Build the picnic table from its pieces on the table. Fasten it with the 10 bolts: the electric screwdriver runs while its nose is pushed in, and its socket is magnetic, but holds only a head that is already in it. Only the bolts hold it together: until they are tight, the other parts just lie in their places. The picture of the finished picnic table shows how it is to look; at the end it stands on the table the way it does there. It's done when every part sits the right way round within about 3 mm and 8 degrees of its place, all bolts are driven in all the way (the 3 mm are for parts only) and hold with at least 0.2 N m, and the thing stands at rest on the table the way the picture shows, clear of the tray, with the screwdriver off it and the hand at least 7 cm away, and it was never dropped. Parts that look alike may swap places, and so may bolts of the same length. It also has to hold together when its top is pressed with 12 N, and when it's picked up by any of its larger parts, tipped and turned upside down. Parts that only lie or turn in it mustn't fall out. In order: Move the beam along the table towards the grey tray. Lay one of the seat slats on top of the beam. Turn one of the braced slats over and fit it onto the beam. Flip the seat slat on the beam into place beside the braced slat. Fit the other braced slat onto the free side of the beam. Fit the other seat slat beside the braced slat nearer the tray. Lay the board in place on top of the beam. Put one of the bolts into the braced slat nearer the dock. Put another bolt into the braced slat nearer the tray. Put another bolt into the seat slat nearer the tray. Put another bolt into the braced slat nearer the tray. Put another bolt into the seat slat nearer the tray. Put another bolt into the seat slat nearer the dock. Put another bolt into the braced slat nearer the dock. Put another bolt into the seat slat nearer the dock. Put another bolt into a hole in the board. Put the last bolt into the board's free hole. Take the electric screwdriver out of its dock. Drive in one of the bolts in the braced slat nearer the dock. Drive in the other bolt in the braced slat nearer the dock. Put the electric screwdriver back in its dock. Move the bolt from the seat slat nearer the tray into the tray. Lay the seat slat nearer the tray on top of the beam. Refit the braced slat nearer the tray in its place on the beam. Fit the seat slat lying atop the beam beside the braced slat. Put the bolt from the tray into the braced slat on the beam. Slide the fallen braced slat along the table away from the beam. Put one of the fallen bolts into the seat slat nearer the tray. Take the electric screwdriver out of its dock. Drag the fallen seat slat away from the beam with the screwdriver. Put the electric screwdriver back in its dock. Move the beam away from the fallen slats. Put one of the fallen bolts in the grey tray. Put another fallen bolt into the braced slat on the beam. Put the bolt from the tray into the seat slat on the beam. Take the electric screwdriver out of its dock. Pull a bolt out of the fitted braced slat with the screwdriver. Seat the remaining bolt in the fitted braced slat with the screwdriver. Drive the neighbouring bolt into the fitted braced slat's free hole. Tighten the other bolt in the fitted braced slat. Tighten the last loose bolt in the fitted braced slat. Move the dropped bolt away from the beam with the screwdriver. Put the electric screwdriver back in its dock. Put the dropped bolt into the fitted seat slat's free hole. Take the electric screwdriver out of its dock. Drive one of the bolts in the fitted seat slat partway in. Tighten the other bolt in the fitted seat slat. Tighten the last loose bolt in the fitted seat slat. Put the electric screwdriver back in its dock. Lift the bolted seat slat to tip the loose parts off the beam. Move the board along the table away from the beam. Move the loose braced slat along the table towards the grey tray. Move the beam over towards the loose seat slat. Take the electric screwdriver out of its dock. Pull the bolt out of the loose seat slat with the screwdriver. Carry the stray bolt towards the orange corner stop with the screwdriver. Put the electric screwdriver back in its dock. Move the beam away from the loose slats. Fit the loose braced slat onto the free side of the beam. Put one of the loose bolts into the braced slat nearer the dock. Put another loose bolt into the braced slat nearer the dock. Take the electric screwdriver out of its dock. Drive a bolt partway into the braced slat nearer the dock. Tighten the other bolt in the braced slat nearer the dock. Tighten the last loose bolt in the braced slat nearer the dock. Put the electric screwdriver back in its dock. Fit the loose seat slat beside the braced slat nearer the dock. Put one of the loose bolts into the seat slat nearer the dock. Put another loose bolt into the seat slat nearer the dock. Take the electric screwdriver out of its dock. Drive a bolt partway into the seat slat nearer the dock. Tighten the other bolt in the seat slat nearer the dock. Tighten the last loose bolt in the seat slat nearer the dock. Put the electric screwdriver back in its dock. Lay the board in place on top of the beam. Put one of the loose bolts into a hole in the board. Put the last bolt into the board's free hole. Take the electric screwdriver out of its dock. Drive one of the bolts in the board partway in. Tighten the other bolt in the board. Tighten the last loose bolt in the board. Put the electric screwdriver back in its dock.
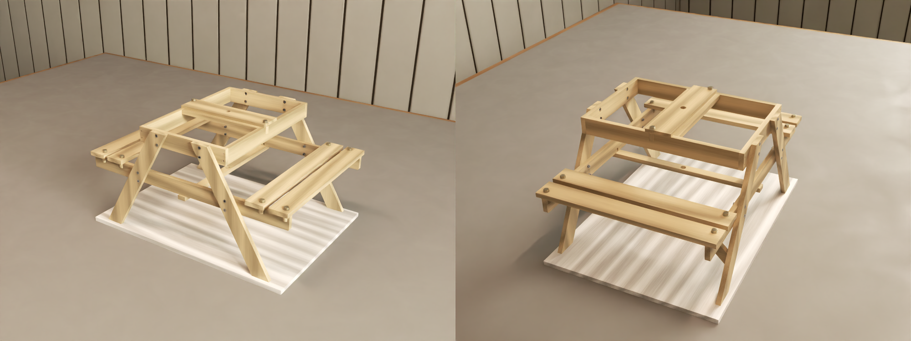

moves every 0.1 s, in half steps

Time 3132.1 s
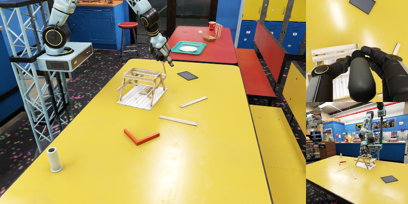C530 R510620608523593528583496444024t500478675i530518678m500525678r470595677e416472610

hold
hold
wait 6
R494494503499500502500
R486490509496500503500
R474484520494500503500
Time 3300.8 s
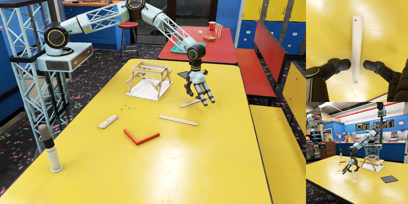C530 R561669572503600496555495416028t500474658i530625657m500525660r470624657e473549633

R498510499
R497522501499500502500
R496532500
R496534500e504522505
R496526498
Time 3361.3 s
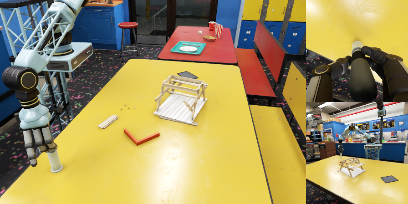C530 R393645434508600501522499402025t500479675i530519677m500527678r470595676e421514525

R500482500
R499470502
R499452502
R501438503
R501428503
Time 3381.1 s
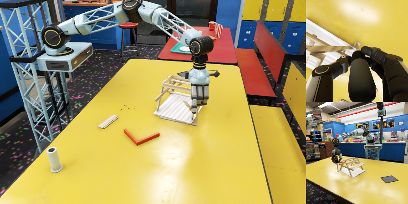C530 R552642513500600498505498400025t500478675i530518677m500527678r470595676e474544594

hold
hold
hold
hold
hold
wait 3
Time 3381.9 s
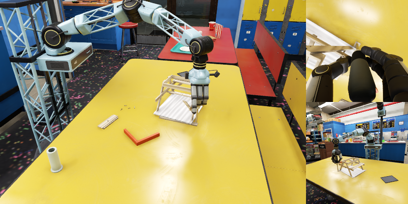C530 R552642513500600498505498400025t500478675i530518677m500527678r470595676e474544594

hold
hold
hold
hold
hold
hold
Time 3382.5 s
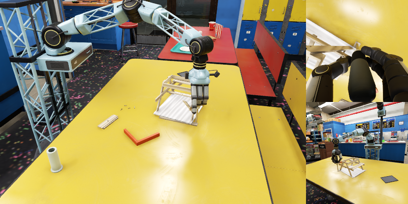C530 R552642513500600498505498400025t500478675i530518677m500527678r470595676e474544594

hold
hold
hold
R500496500
hold
R500494500
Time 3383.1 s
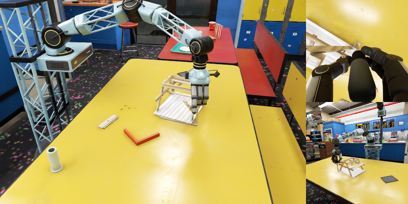C530 R552642513499600498505498400025t500478675i530518677m500527678r470595676e474544594

hold
hold
hold
hold
hold
hold
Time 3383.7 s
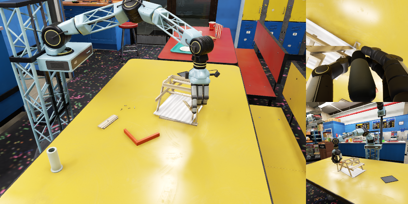C530 R552642513499600498505498400025t500478675i530518677m500527678r470595676e474544594

hold
hold
hold
hold
hold
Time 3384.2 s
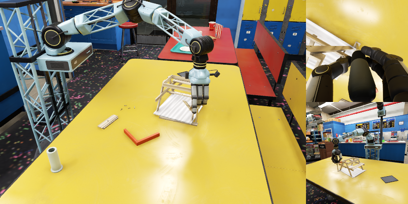C530 R552642513499600498505498400025t500478675i530518677m500527678r470595676e474544594

hold
hold
hold
hold
hold
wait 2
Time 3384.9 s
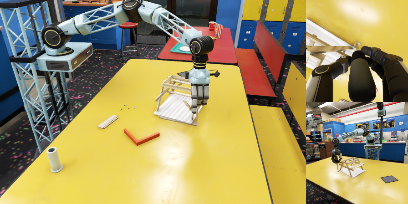C530 R552642513499600498505498400025t500478675i530518677m500527678r470595676e474544594

hold
hold
hold
hold
hold
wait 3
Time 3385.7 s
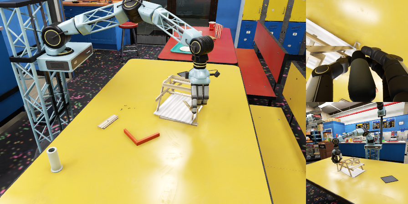C530 R552642513499600498505498400025t500478675i530518677m500527678r470595676e474544594

hold
hold
hold
hold
hold
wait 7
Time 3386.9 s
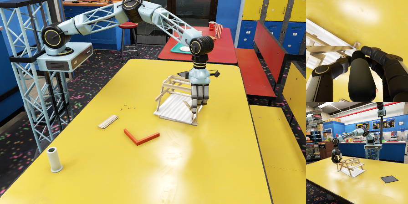C530 R552642513499600498505498400025t500478675i530518677m500527678r470595676e474544594

hold
hold
hold
hold
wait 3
R498494499
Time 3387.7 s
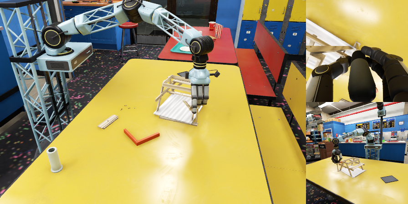C530 R552642513499600498505498400025t500478675i530518677m500527678r470595676e474544594

hold
hold
hold
hold
hold
hold
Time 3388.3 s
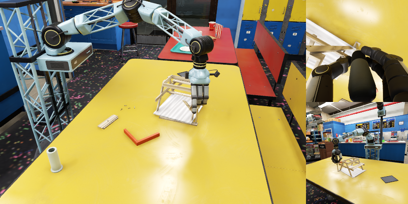C530 R552642513499600498505498400025t500478675i530518677m500527678r470595676e474544594

hold
hold
hold
hold
hold
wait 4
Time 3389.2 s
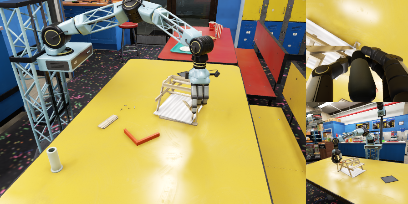C530 R552642513499600498505498400025t500478675i530518677m500527678r470595676e474544594

hold
hold
R500494500
hold
hold
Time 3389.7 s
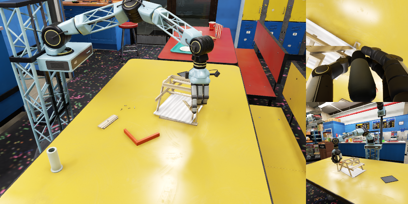C530 R552642513499600498505498400025t500478675i530518677m500527678r470595676e474544594

hold
hold
hold
hold
R498496499498492499500
R498496499498478499500
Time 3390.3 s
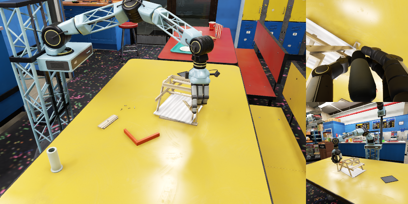C530 R552642512499600498507498400025t500478675i530518677m500527678r470595676e474544594

R498494499500466500500
R499494497500464500500
R501496498501464498500
R501494498501462498500
R499494497500462500500
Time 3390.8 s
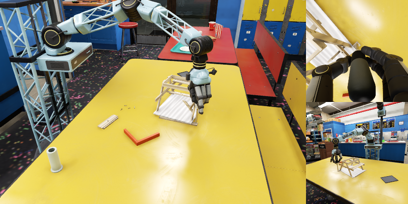C530 R552642512501600498540498408025t500478675i530518677m500527678r470595676e473541592

R499496497500464500500
R501496498500464500500e497496496
R502496496498464499500
R501496498500464500500
R499494497501464498500
